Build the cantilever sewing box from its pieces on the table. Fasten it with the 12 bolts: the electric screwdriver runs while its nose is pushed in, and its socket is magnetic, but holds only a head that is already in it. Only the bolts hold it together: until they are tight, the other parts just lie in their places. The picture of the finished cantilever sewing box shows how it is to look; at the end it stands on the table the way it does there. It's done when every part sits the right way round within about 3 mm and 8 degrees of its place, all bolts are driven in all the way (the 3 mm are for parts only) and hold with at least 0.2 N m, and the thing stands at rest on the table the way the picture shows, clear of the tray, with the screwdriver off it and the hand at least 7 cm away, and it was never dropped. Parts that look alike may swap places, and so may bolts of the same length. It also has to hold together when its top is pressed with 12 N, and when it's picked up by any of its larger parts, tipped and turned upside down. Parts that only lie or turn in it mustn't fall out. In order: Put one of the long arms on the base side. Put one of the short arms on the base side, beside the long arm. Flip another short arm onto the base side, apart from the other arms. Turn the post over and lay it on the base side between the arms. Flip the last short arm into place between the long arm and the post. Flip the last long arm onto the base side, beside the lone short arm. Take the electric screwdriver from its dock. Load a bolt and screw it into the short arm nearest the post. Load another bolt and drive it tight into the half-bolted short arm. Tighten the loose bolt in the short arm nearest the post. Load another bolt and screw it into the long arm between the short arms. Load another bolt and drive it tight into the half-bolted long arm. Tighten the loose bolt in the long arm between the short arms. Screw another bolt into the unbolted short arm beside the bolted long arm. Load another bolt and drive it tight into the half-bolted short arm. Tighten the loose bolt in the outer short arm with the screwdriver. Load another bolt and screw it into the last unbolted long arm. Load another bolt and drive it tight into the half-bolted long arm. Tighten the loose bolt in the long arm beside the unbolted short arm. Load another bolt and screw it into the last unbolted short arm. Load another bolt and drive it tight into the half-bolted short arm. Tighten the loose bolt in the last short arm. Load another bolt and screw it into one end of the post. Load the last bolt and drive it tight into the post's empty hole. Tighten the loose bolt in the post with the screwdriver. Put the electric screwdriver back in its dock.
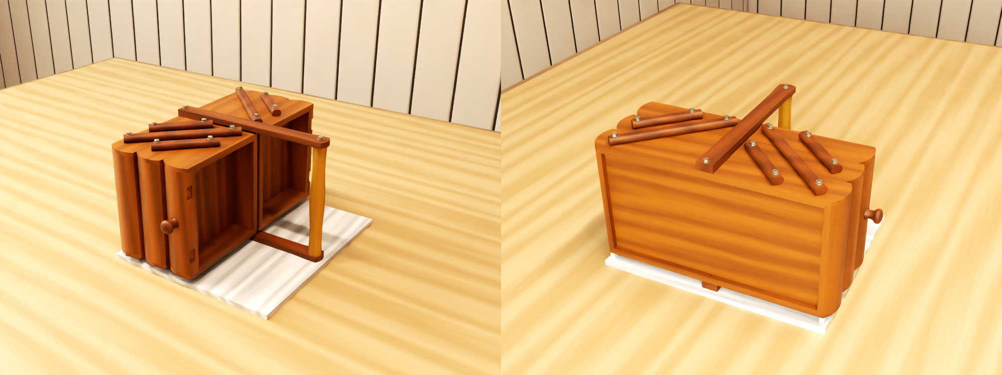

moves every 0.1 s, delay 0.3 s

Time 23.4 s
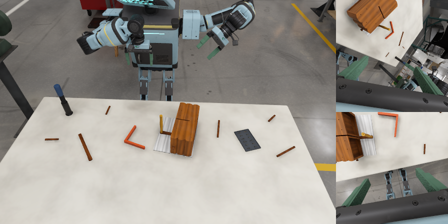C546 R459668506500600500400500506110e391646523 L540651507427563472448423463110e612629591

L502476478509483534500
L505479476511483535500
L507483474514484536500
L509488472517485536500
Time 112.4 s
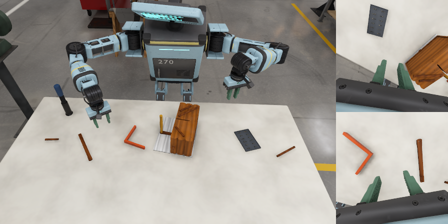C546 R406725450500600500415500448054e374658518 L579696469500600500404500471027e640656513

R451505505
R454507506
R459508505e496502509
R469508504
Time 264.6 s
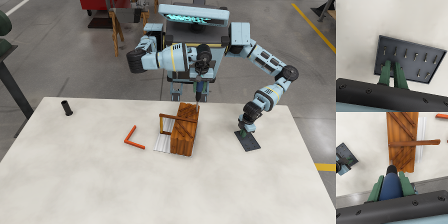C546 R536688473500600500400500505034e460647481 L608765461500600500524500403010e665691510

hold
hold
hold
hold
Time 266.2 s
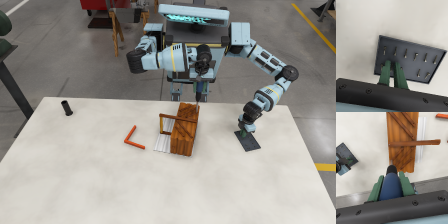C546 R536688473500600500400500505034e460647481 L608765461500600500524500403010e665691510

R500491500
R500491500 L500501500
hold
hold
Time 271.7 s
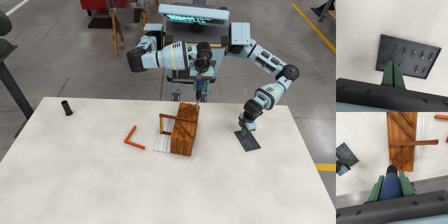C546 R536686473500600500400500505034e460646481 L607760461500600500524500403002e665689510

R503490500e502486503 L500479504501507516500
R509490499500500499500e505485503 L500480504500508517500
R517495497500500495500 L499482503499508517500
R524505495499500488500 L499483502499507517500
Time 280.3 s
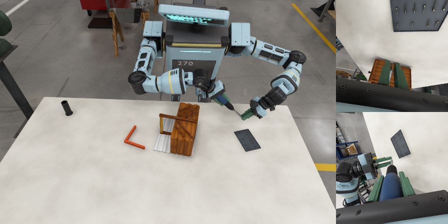C546 R573702467571571496430571504034e459678480 L600730465440580503495500400011e677678527

R484484501500500502500 L518507500502498495500
R475477500500500507500 L520517499504494486500
R467474499501500512500 L520525499505490478500
R465473499501500516500e492461500 L518527498504487474500e495503487
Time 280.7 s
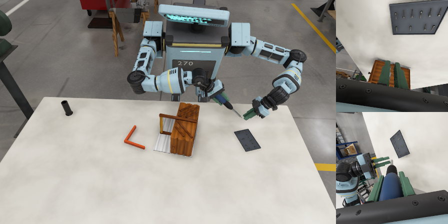C546 R570700467570571496429570504034e458678480 L604730465441581503496500400011e677676528

R465475498501500518500 L517528499503486472500
R467477498501500519500 L516528499502486473500
R468479497501500519500 L515528499501488476500
R467480497500500519500 L510525499500492483500
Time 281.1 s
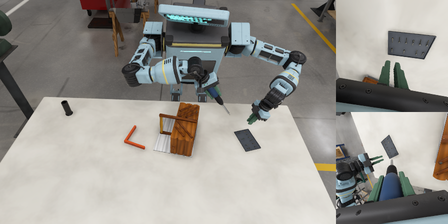C546 R557690467555584497417555505034e453666480 L613741465469595501513506401011e676677526

R466480497501500519500 L505520500500496491500
R464480497501500519500 L502511501
R464482497501500517500
R466490497500500514500e494481506
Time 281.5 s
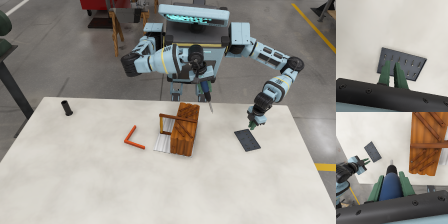C546 R542681466529596498405529505034e453652481 L618752464499600500529501404011e672682519

R471498496500500511500e491482507
R481506498501500508500e493487506
R489511499500500505500
R495515500
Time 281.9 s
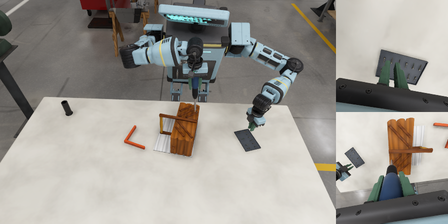C546 R527676465507600499400507505034e452642483 L618754464500600500529500404011e672684518

R498511499
R500505500
hold
hold
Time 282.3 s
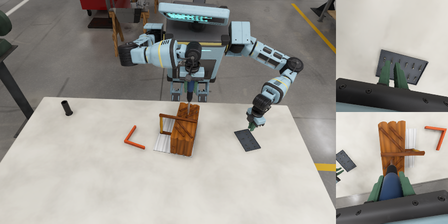C546 R523681464500600499400500505034e450640485 L618754464500600500529500404011e671683518

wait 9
R500501501
R499502503
R499503503
R499503502
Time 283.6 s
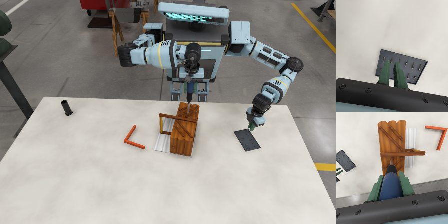C546 R523682464500600499400500505034e450641484 L618753464500600500529500404011e671683518

R500503501
R500501500
R500501500
hold
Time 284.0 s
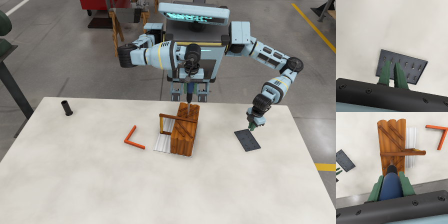C546 R523683465500600499400501505034e449642484 L618753464500600500529500404011e671683518

R499500500
R500500500
R500501500
hold
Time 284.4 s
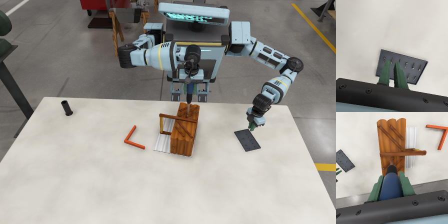C546 R523684465500600499400500505034e449643484 L618754464500600500529500404011e671683518

R500500500
R500501500
R500502501
R500502501
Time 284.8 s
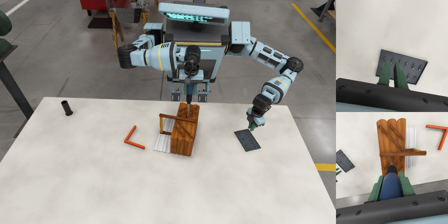C546 R523685465500600499400500505034e449643484 L618754464500600500529500404011e671683518

R500501500
R500501500
R500501500
hold
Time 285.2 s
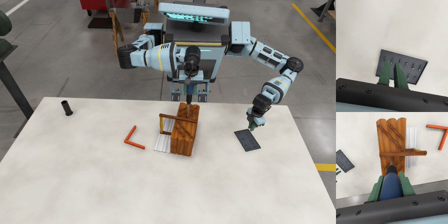C546 R523686465500600499400500505034e449643484 L618753464500600500529500404011e671683518

R500500500
hold
hold
hold
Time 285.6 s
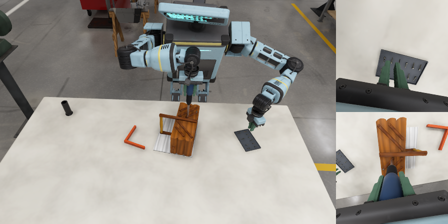C546 R523687465500600499400500505034e449644484 L618754464500600500529500404011e671683518

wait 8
R500500500
hold
R500500499
hold
R500500499
R501500500
hold
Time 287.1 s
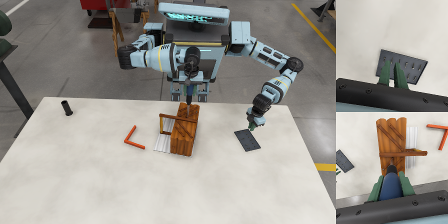C546 R523687465500600500400500505034e449644484 L618753464500600500529500404011e671683518

R501500501
R501499501
R500499501
R499500501
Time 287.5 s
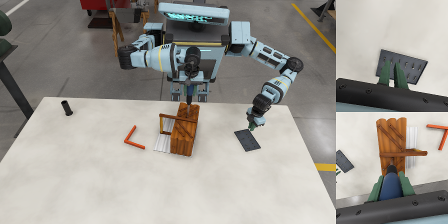C546 R523687465500600499400500505034e449644484 L618753464500600500529500404011e671683518

R498500500 L500500500
hold
hold
R501499500
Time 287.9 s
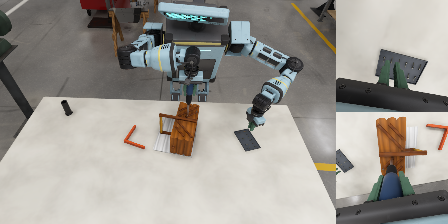C546 R523687466500600499400500505034e449644484 L618754464500600500529500404011e671683518

hold
hold
hold
hold
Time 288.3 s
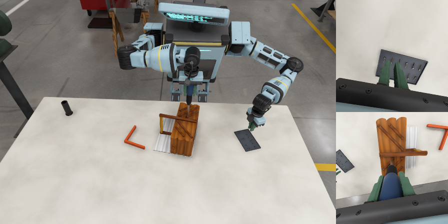C546 R523687465500600499400500505034e448644484 L618754464500600500529500404011e671683518

Re505532492
hold
R499501499
R500500500e499493502
R500502500
